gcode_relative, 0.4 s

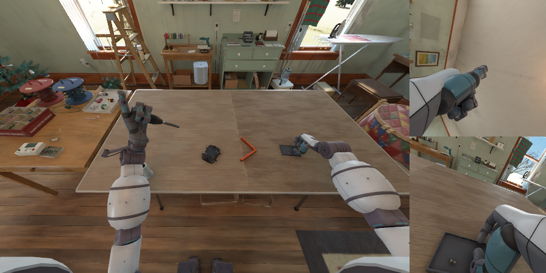R 666 -576 770, 16 15 -98, 95 -30 11, 4, tips 24 41 133, 27 76 135, 9 54 93. L 498 180 1218, -29 -64 71, -91 -4 -42, 0, tips 87 -116 98, 31 -46 91, 7 -42 81. Base. Head 0 50. Camera 162 0 1491, 64 0 -77, 0 -100 0

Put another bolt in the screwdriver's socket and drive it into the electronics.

T1 G91 G1 X0.0 Y0.3 Z-1.5 A0.0 B0.0 C0.0 S3.5
